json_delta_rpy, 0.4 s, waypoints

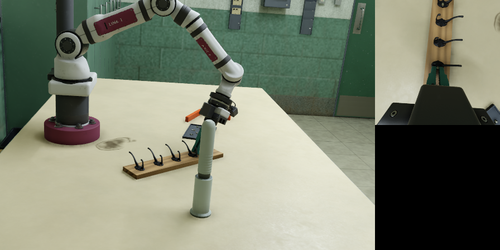R 384 -139 787, -37 -28 -89, -59 81 0, 6. Camera 238 -1351 1252, 9 95 -31, 99 -7 8

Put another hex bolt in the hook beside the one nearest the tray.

{"arm": {"position": {"x": -0.1, "y": 0.0, "z": -0.2}, "grip": 0.26}}
